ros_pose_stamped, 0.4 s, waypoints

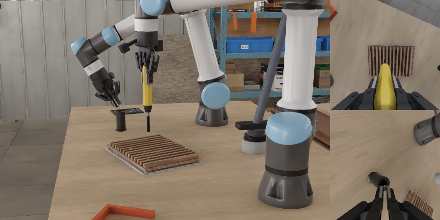R 498 -365 127, -50 9 -86, -75 45 49, 6. L 406 52 297, 0 0 -100, 37 -93 0, 29. Camera 569 1569 539, -14 -96 -23, -99 15 0
right_pose: {position: {x: 0.4977, y: -0.3649, z: 0.1272}, orientation: {x: 0.497, y: -0.826, z: -0.173, w: 0.200}}
right_gripper: {position: 0.0062}
left_pose: {position: {x: 0.4059, y: 0.0521, z: 0.2972}, orientation: {x: -0.982, y: -0.187, z: 0.000, w: 0.000}}
left_gripper: {position: 0.0286}

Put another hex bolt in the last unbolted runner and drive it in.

right_pose: {position: {x: 0.5105, y: -0.2173, z: 0.1246}, orientation: {x: 0.326, y: -0.890, z: -0.058, w: 0.314}}
right_gripper: {position: 0.0059}
left_pose: {position: {x: 0.4059, y: 0.0522, z: 0.2981}, orientation: {x: -0.982, y: -0.187, z: 0.000, w: -0.001}}
left_gripper: {position: 0.0194}
